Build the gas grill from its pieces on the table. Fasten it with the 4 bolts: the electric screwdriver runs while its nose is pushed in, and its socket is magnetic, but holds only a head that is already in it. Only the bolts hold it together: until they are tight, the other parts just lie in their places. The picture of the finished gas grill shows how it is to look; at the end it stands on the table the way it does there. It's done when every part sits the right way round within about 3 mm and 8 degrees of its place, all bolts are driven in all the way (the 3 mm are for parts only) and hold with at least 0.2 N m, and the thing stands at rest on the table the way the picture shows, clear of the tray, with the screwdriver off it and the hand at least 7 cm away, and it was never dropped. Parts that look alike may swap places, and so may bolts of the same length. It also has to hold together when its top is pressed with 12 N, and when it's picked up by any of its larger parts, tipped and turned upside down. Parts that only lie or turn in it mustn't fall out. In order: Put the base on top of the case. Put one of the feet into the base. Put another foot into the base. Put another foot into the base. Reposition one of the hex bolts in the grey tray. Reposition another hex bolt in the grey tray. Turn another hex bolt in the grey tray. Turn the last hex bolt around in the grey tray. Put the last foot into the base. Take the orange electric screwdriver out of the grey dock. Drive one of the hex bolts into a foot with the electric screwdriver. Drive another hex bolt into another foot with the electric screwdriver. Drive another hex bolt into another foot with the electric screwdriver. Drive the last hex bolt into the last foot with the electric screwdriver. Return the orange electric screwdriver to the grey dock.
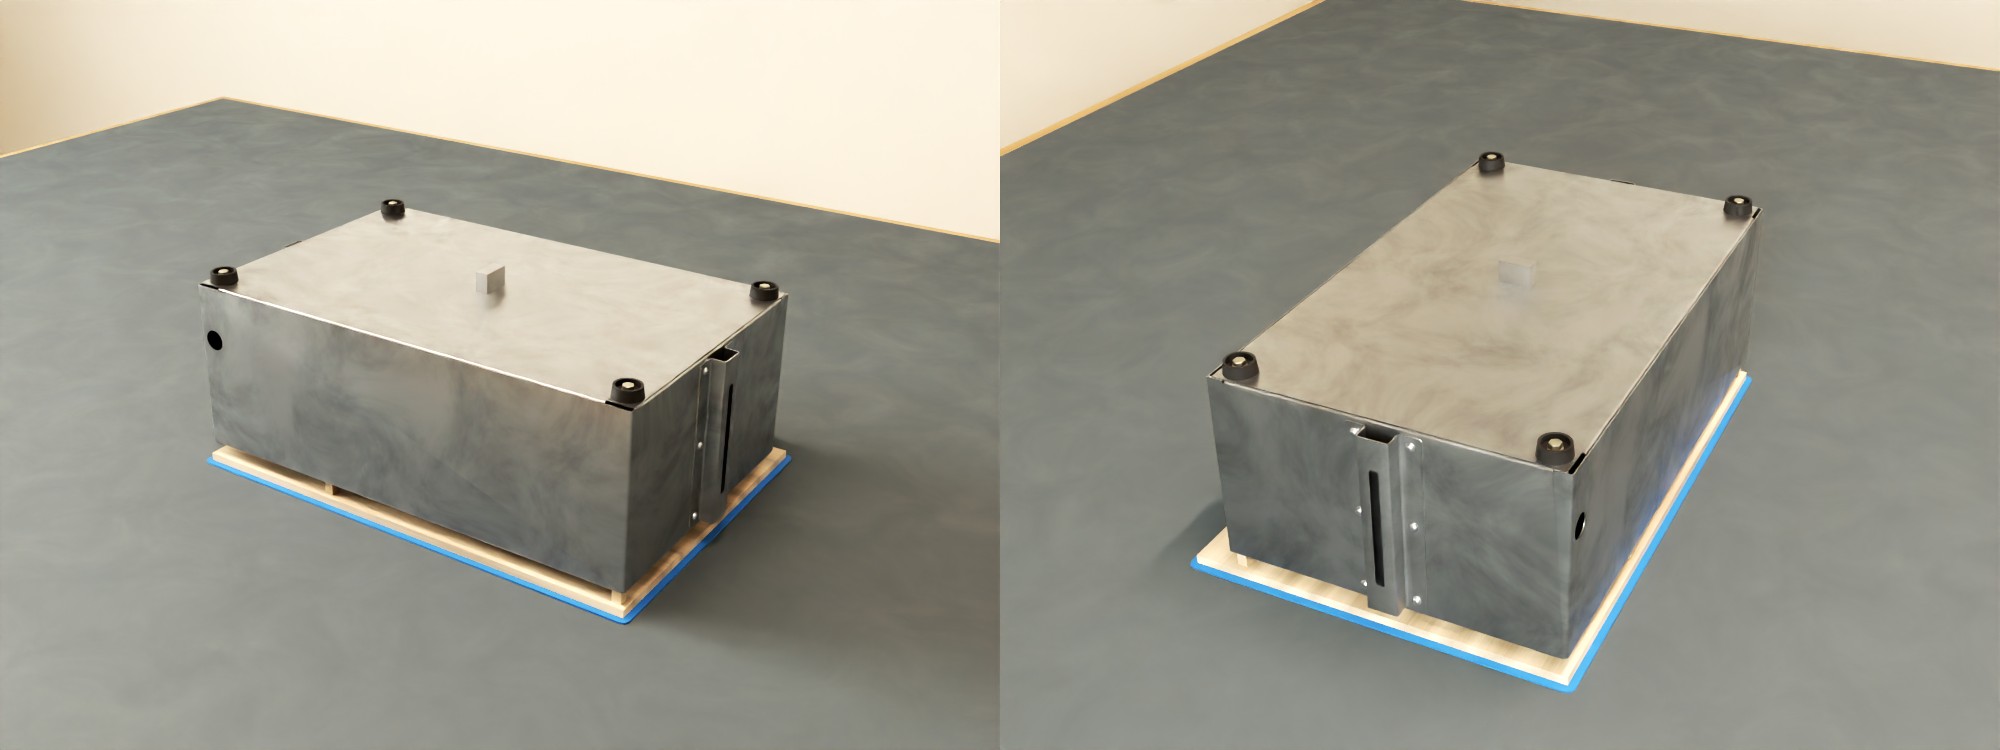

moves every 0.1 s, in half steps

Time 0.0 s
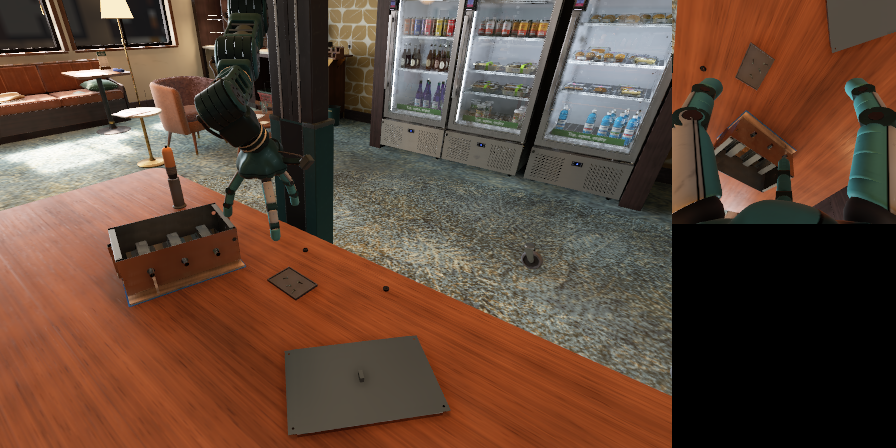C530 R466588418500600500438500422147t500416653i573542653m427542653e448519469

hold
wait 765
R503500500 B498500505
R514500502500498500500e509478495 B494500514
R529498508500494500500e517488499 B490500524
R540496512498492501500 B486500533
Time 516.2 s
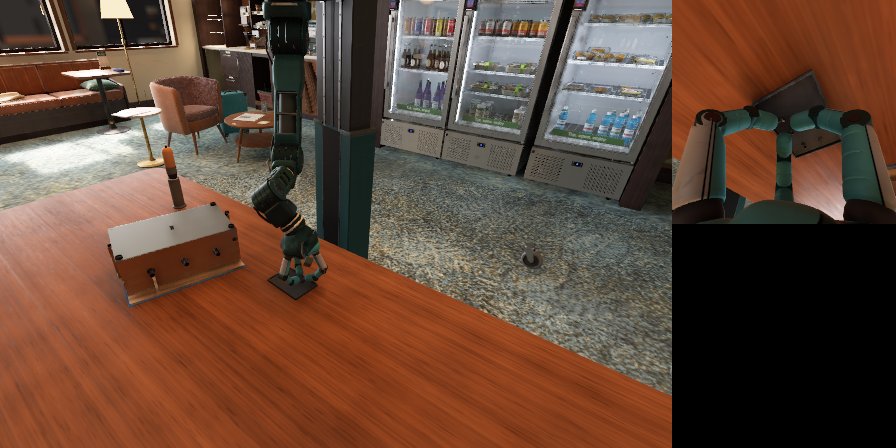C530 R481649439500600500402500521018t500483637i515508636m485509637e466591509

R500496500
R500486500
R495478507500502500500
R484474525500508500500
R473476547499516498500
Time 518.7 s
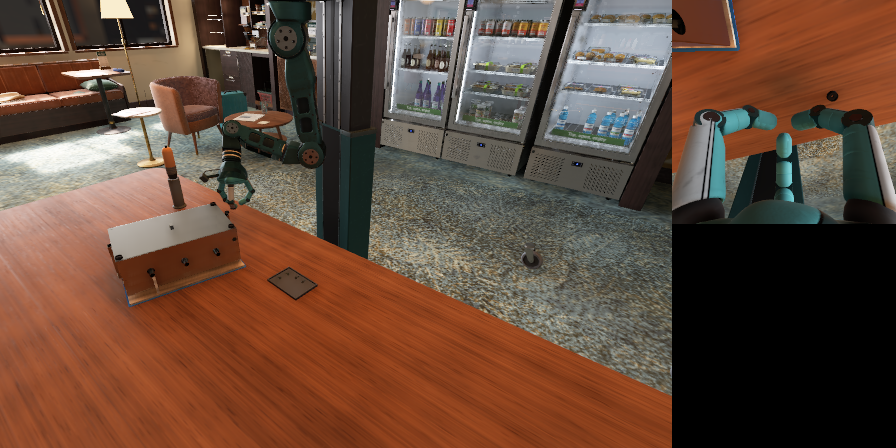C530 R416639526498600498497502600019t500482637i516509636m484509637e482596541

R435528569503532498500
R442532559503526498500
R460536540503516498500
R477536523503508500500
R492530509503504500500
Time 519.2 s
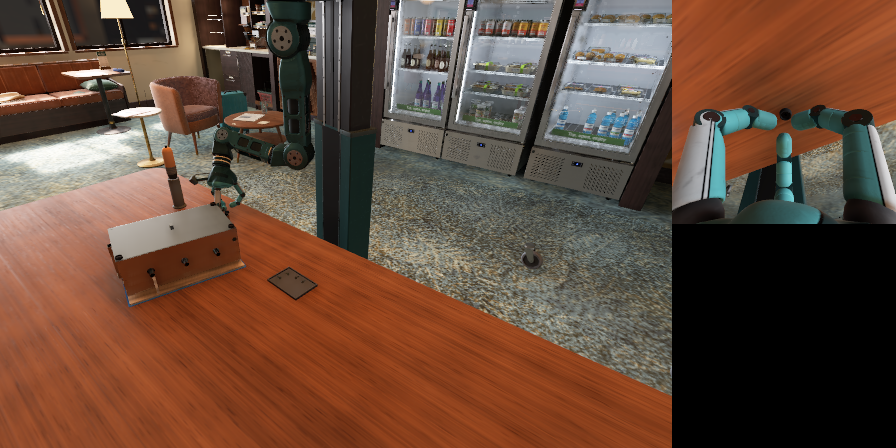C530 R405648537500600500515500599019t500482637i516509636m484509637e471598541

R498520501
R499510498
hold
hold
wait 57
R500502500
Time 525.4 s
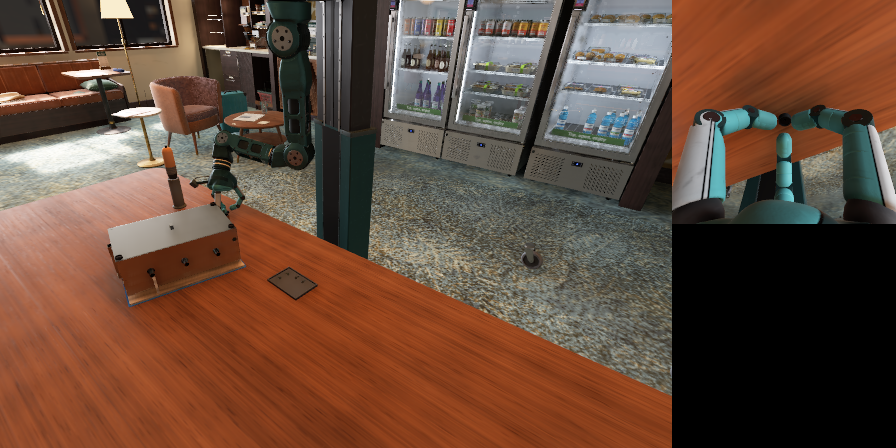C530 R405650537500600500515500599019t500482637i516509636m484509637e472598541

R498504501
R498508501
R500510500
R500510500
R500510500
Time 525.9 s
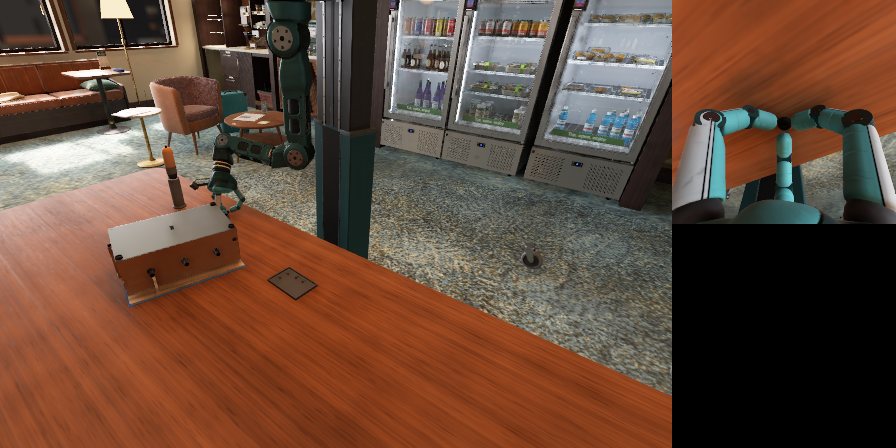C530 R405653537500600500515500599019t500482637i516509636m484509637e472598541

R500510500
R500508500
hold
hold
Rt500505500i496498500m504498500
hold
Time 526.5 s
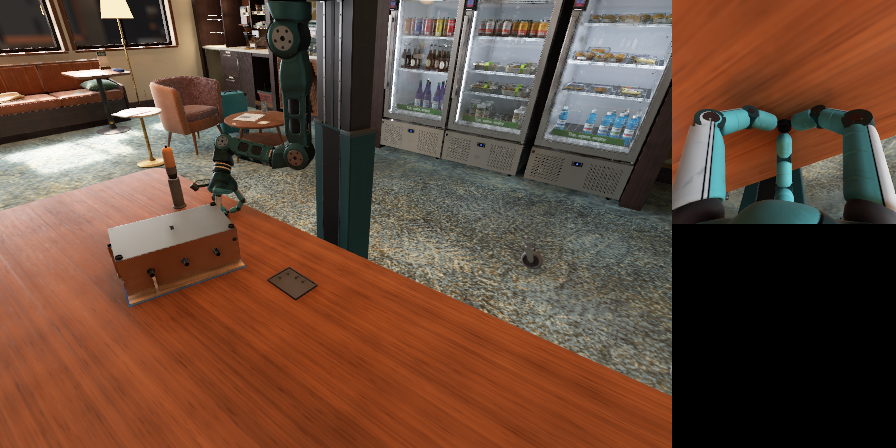C530 R405653537500600500515500599018t500483636i515509636m485509636e471597541

hold
Rt500505497i492495495m508495495
Rt500509493i487492489m513492489
hold
Rt500508495i488493491m512493491
Rt500507495i489494492m511493492
Rm511494492
Rt500506496i490494493m510494493
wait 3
Ri491495493m509495493
hold
R500502500t500505496
R501498502
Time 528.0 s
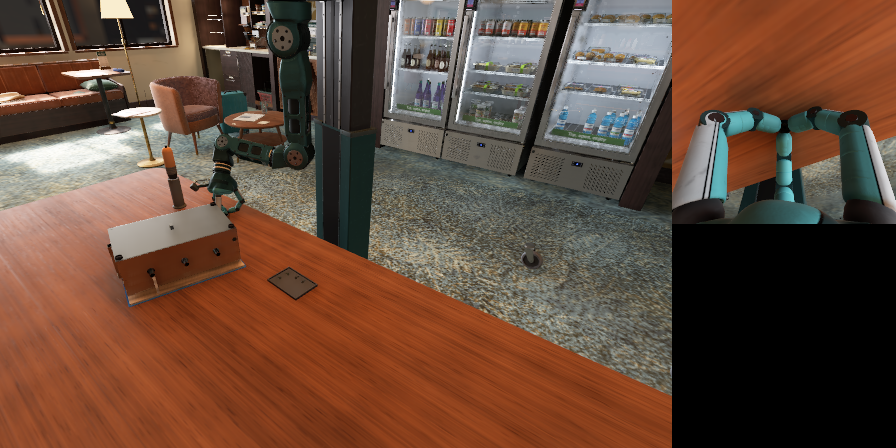C530 R405654537500600500515500599011t500487635i512507635m488507635e471598541

R500496500
R500494500t500506496
R500492500i490494493m510494493
R502488499
R502482499
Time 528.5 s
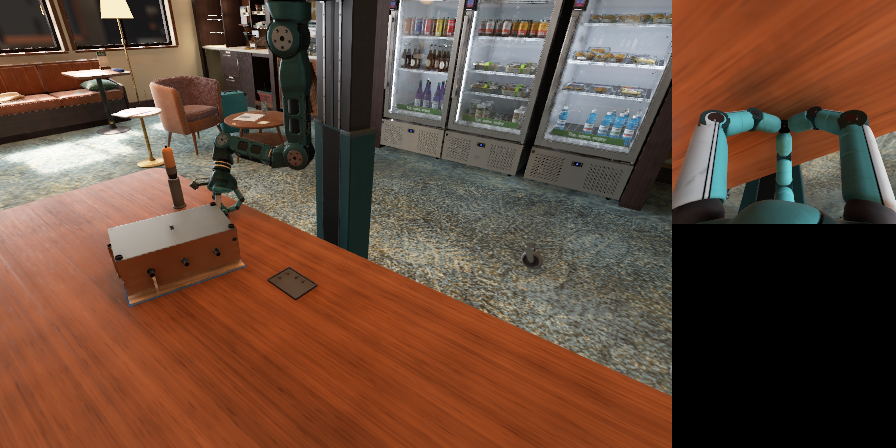C530 R405652537500600500515500599011t500487635i512507635m488507635e472598541

R497472492500498500500
R483460478497494500500i491495493m509495493
R466454461494490499500
R451454445496486498500t500505497
R441456435496484498500i491495494
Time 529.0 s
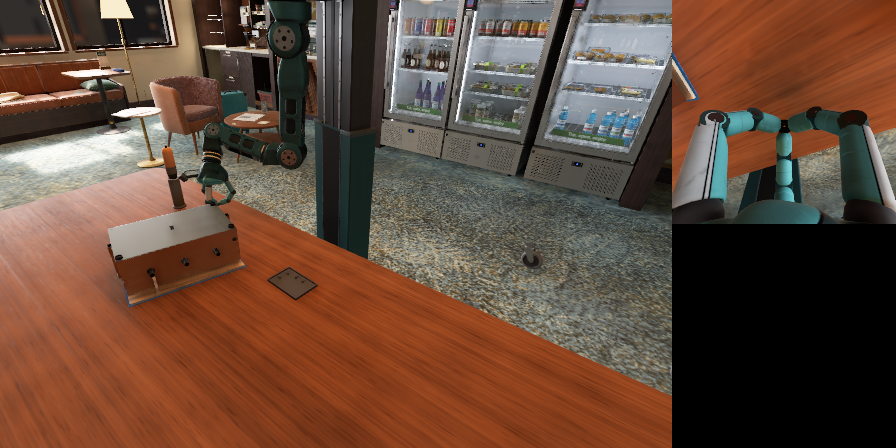C530 R398641529501600498508502600011t500487635i512507635m488507635e463597542

R440458430496486498500m509495494
R440456430497486500500
R440456430500486500500
R442456431500488500500
R442454431499488498500i492495494m508495494
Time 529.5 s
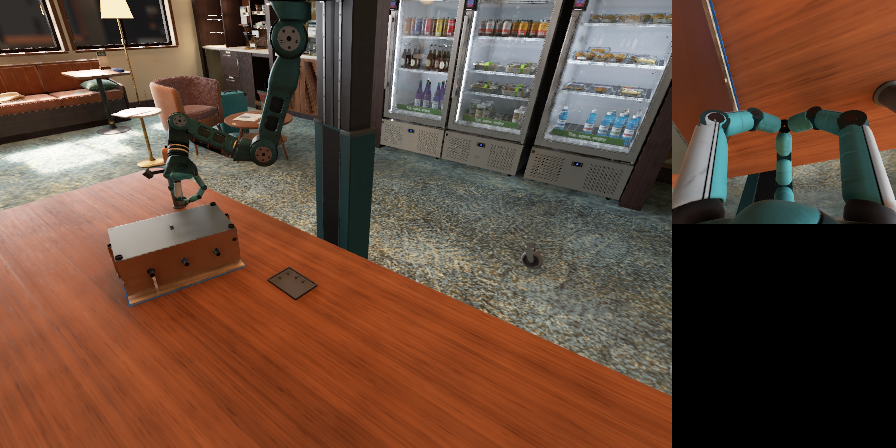C530 R382629510502600498494502600011t500487635i512507635m488507635e441593538

R443456428497488500500t500504497
R444460427498488501500
R446466423500488500500
R450472417499488498500
R452476413497488500500
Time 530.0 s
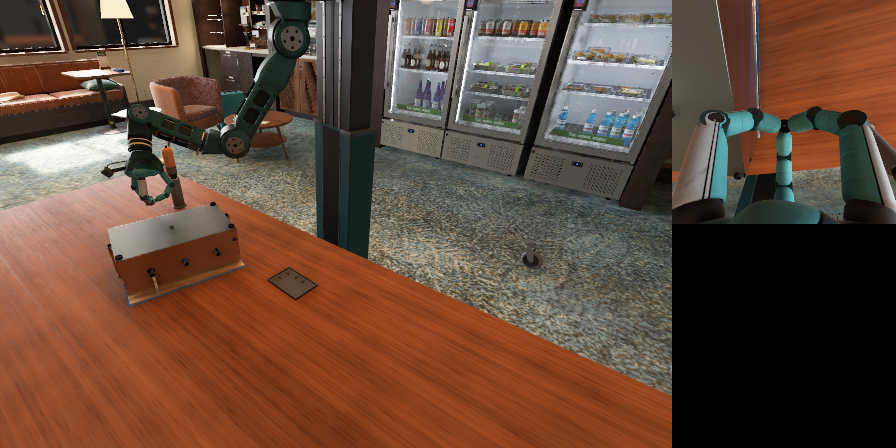C530 R367619488504600498482503598011t500487635i512507635m488507635e421582526

R455480411498486501500
R458484411500486503500
R462484410501488504500
R467488414502488506500
R475502430502490506500
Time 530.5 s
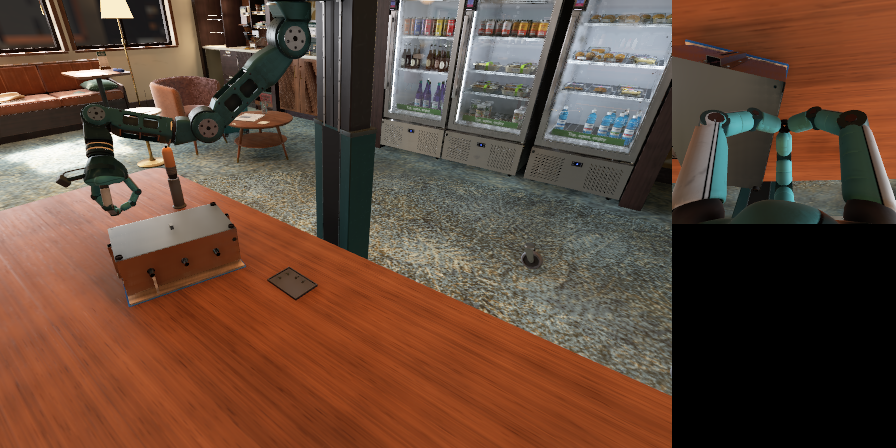C530 R356614464503600500470501595011t500487635i512507635m488507635e407565511

R482516455501492504500
R492522481
R498518497
R500510503
hold
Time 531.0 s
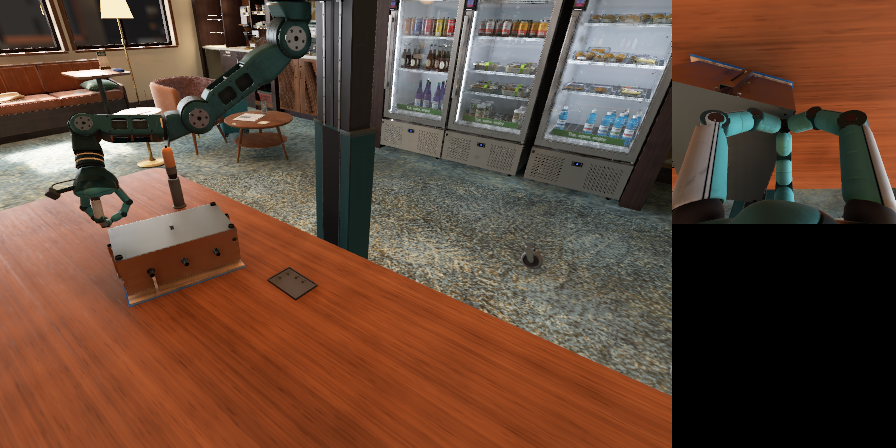C530 R354619458501600500467500594011t500487635i512507635m488507635e405559506

hold
hold
Rm507495494
hold
hold
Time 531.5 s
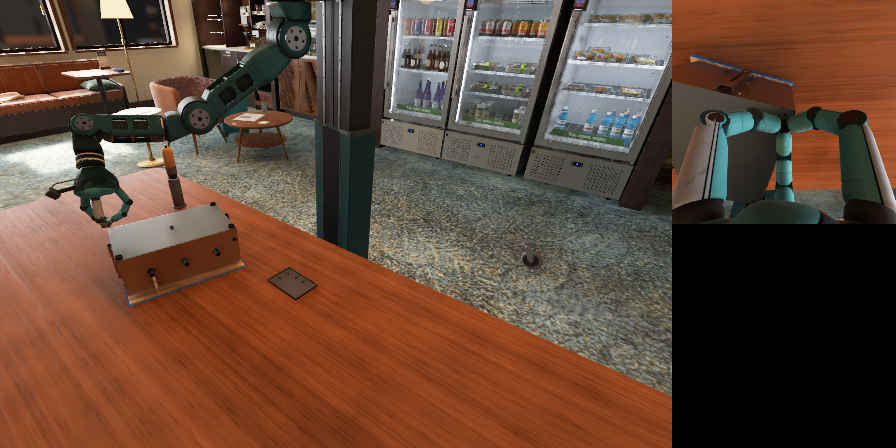C530 R354619458501600500467500594011t500487635i512507635m488507635e405559507

Rt500504498
hold
hold
hold
hold
Ri493495494
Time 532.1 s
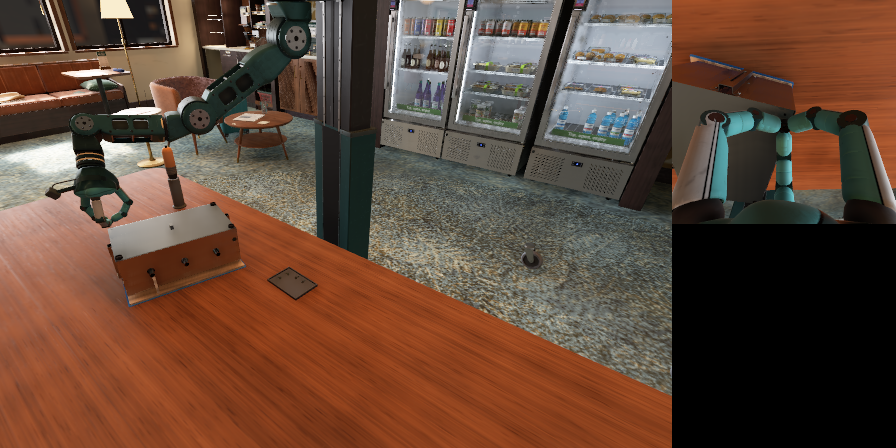C530 R354619458501600500467500594011t500487635i512507635m488507635e405559507

Rm507496495
hold
hold
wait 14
R500504500
R497508500
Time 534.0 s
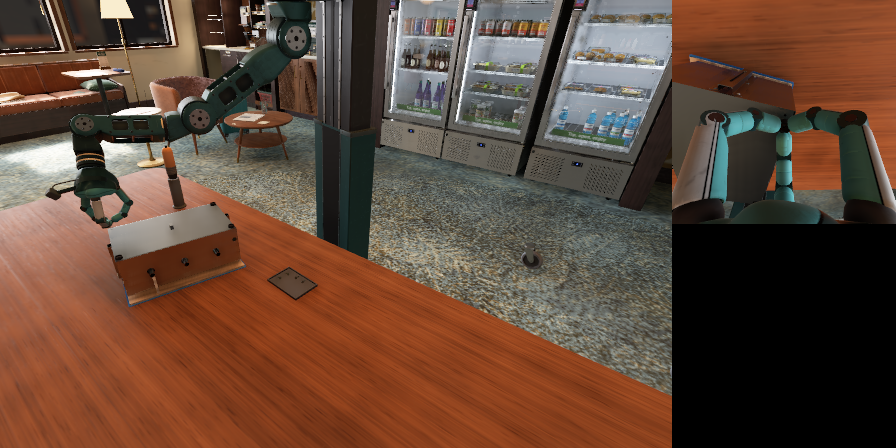C530 R354619458501600500467500594011t500487635i512507635m488507635e405559507

R497512500
R498516501
R500516500
R499512498500500503500
R500508500
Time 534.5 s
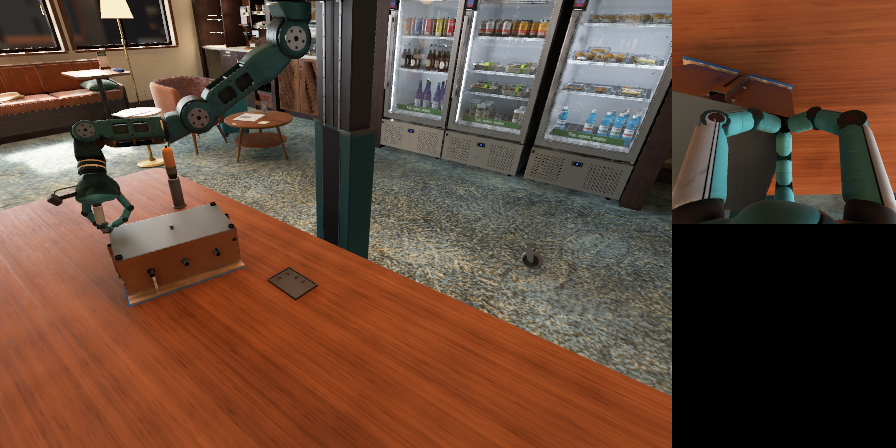C530 R353623458500600500467500594011t500487635i512507635m488507635e405558506

R500508500500500500500
hold
Rt500503498i494496495m506496496
Rt500501499i497498498m503498498
Rt500499500i501500500m499500500
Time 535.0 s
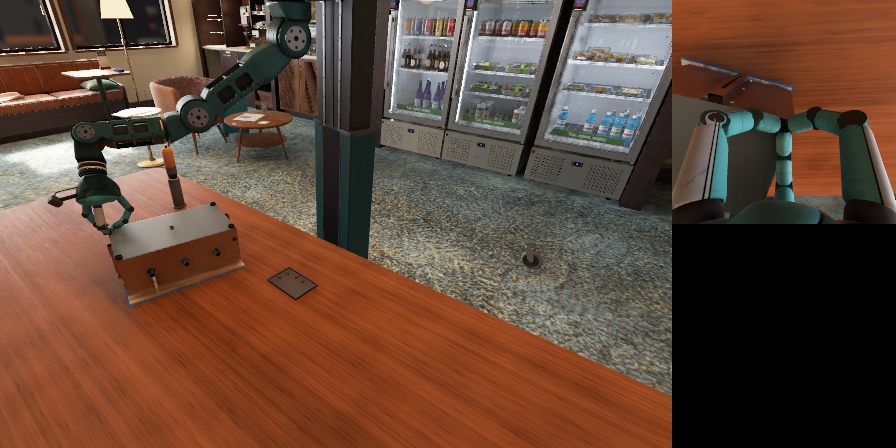C530 R353624458500600500467500594011t500487635i512507635m488507635e404558506

hold
Rt500498500i502501500m498501500
hold
hold
Rt500499500
Rt500499501i501500501m499500501
Rt500499501
Rt500499501
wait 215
R500494500
R501484502
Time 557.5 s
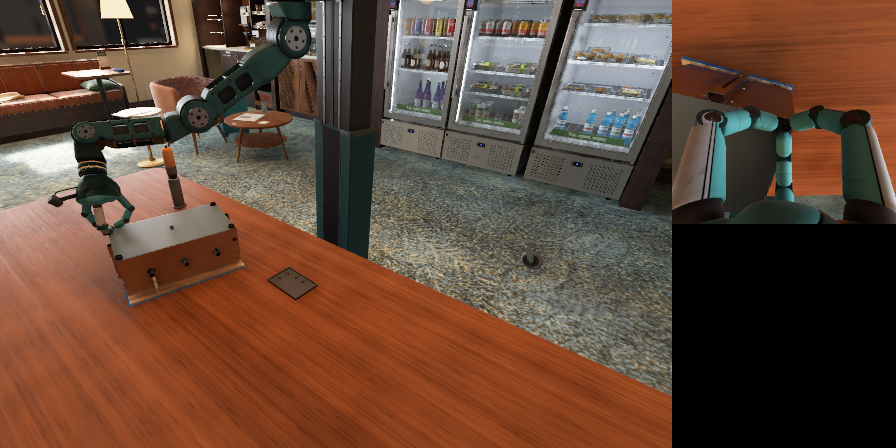C530 R353623458500600500467500594016t500483636i515508636m486508636e405558506

R501468502
R500452500
R500454500
R500466500
R500480500
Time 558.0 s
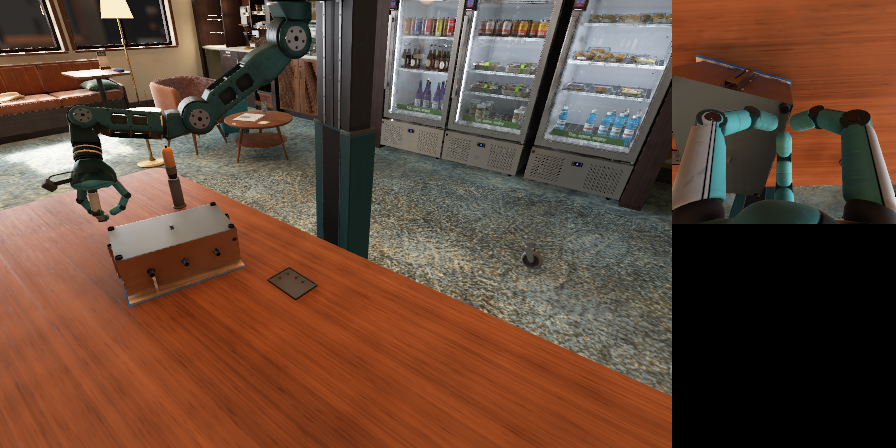C530 R353613458500600500467500594016t500483636i515508636m486508636e405559507

R500492500
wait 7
Ri501500501m499501501
Rt500492507i507504507m493504507
Rt500474516i525514517m475514517
Rt500450517i542524517m458524517
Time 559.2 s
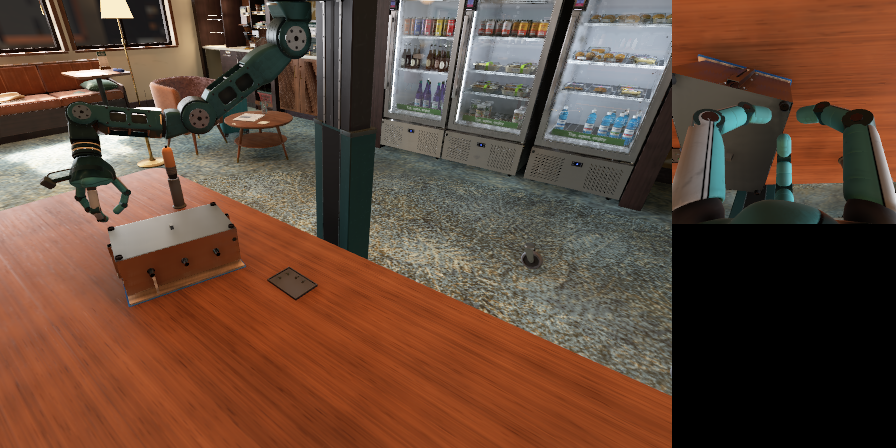C530 R353612458500600500467500594047t500468648i528516648m472516648e405559507

Rt500447510i549529509m450529509
Rt500458501i535520501m465520501
Rt500477497i521512497m479512497
hold
Rt500497499
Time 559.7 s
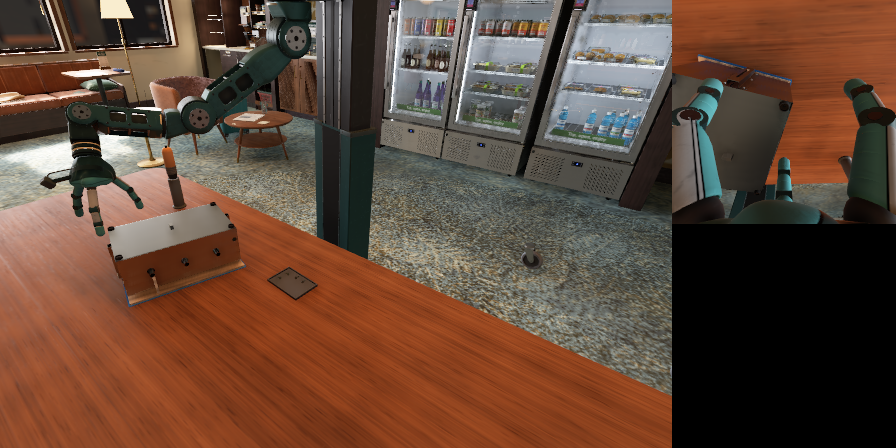C530 R353612458500600500467500594147t500416653i572542653m428542653e405559507

hold
hold
hold
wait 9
Rt500502500i499499500m501499500
R500498510500500503500t500504501i496498501m504498501
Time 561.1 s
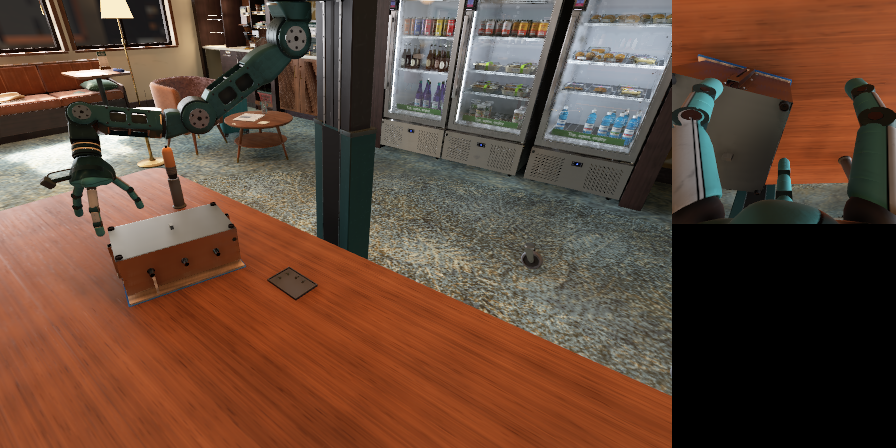C530 R353612458500600500467500594147t500417653i572542653m428542653e405559507

R503494523498498507500t500509503i489494504m511494504
R506496546494498515500t500520504i474485505m526485505
R511496568490498523500t500529503i463479503m537479503
R516498582487498528500t500531501i460477498m540477498
R519502582486498531500t500527497i466480492m534480492
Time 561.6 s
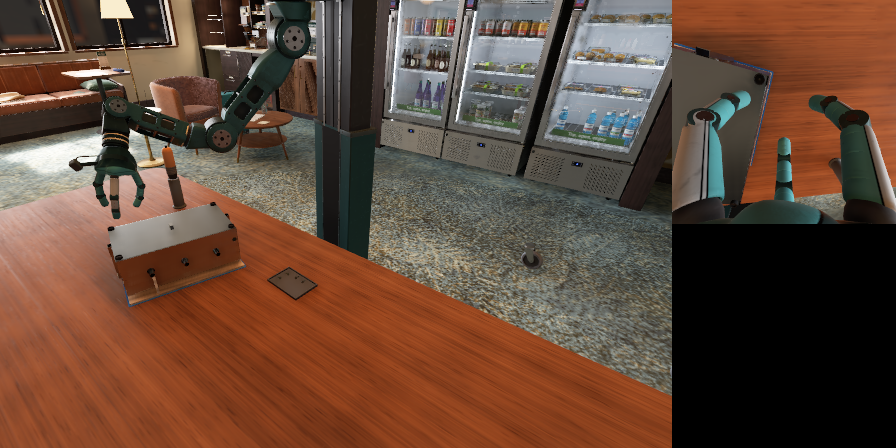C530 R355611474480598491465502594064t500451657i531518656m469518656e415576518

R520506583488498533500t500488496i510506495m490506495
R522506582488498533500t500495496i517510497m483510497
R522506582485500532500t500488498i525514500m475514500
R522508582485500532500t500505498i508505499m492505499
R523508584488500533500t500497500i507504500m493504500
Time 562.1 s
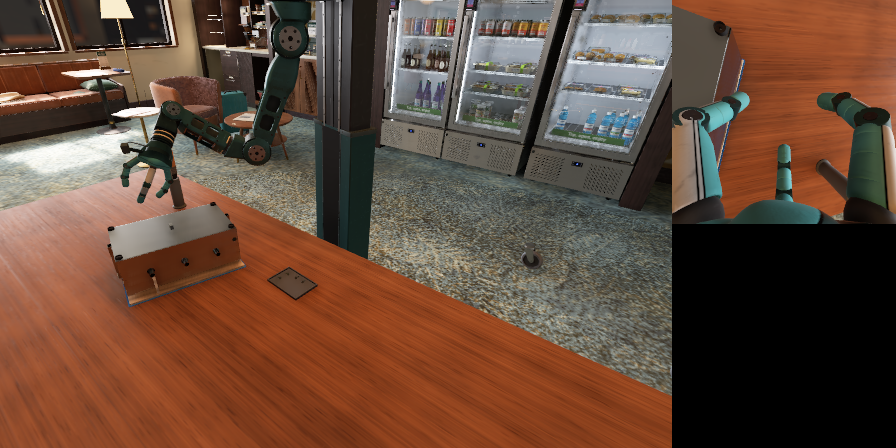C530 R360612496451584477463504593088t500447652i545526653m455526653e438592535

R526504581488500533500t500501500i501501500m499501500
R529502579489502534500t500499500
R531502578489504534500t500501500i499499500m501499500
R534500578492506535500t500505500i496498500m504498500
R534500578493506533500t500507500i494497500m506497500
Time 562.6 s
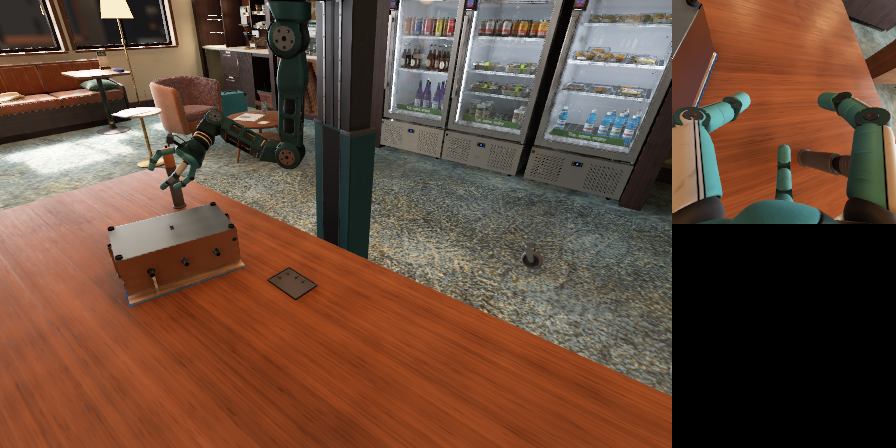C530 R368611518426561471465502594087t500448653i545526653m455526653e464598542

R534502575493508533500t500505500i496498500m504498500
R533502574493508533500t500505500i496498500m504498500
R530504570495508535500t500505500i496497500m504497500
R528506570492508535500t500507499i491495499m509495499
R523504568492508535500t500518496i478487494m522487494
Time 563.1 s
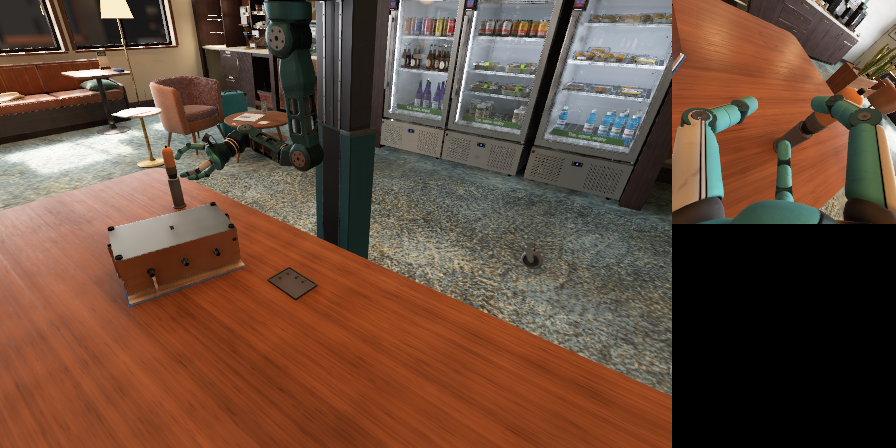C530 R376611539409531473471499596067t500458652i536521652m464521652e478597535

R518502565493508533500t500500499i499500500m501500500
R514502563491510533500t500496501
R506500562489510532500
R488498546493508523500
R467498526497504515500
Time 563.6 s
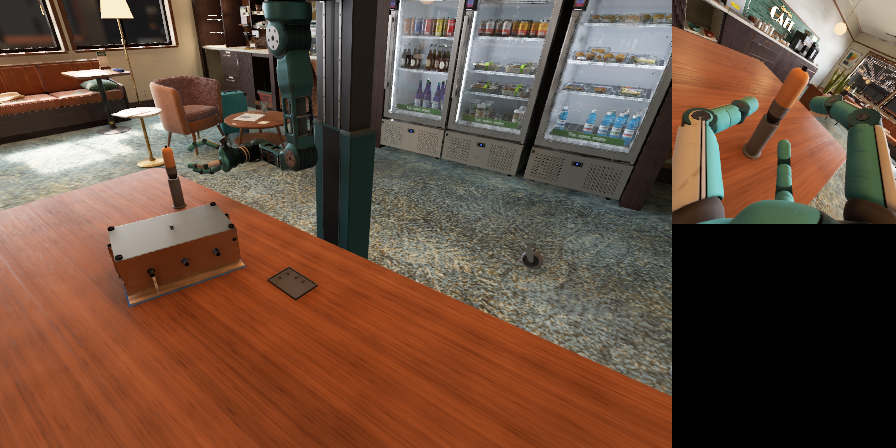C530 R376610554402502479479500598069t500457653i537521652m463521653e474597535

R461500508499502508500
R466500499
R480500498
hold
hold
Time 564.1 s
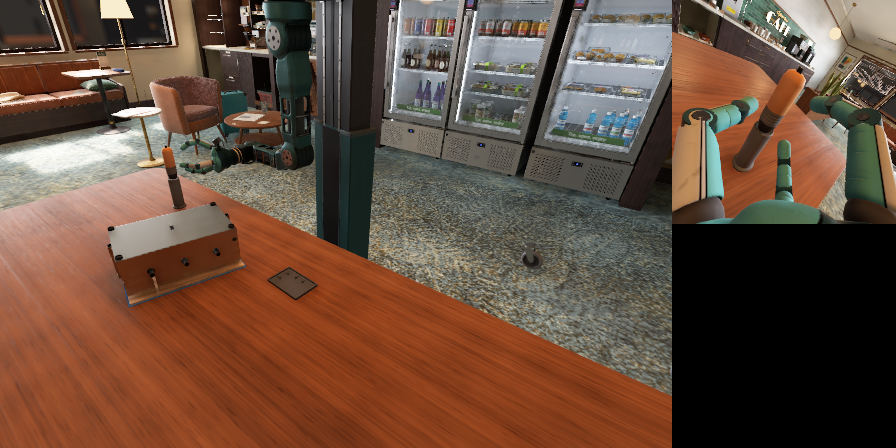C530 R370609554402500480480500598069t500457653i537522652m463522653e470598539

hold
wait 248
R499500498
R490500497
R482500497t500501500i499499500m501499500
R472500497
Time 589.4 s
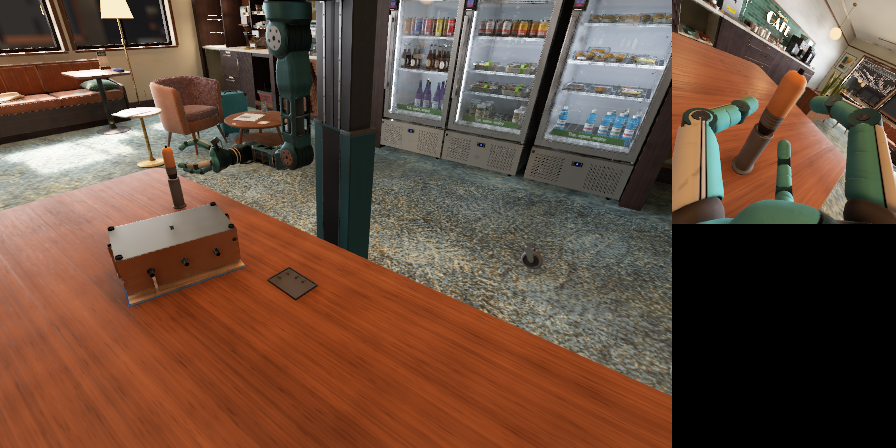C530 R368609554402500480480500598069t500457653i537522652m463522653e470598540

R465502495
R462502494t500505499i495497499m506497499
R465500495t500501500i499499500m501499500
R473500496
R482502497
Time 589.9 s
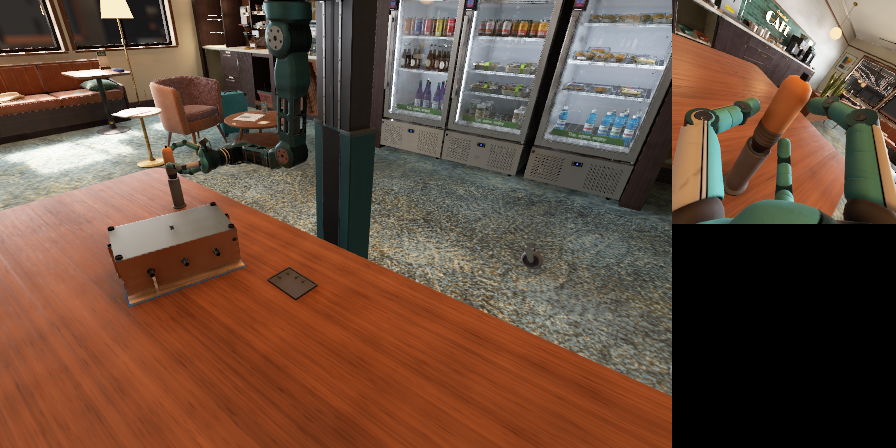C530 R359610552402500480480500598063t500459652i535520652m466520652e465598544

hold
R498500501
Rt500501500i499500500m501500500
Rt500506500i495497500m505497500
Rt500512500i490494500m510494500
